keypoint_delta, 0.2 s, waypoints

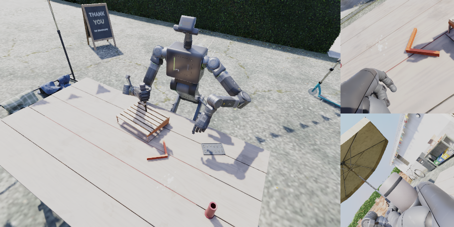R -77 630 952, 99 -15 -2, -4 -17 -98, 0, tips 35 62 104, 20 35 73, 5 36 74, -9 31 71, -21 30 70. L 214 806 809, -4 97 26, 55 -19 81, 44, tips 15 -6 123, 15 -86 121, 6 -43 74, -10 -40 66, -21 -39 60. Base. Camera 948, 3 65 76, 100 -5 0

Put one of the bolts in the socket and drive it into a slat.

R541510469493472507494472507t498513492i501510480m500506477r499511475l498509475 L543500496483509475514500489t501490484i501511487m500500500r500500500l500500500 B500500500
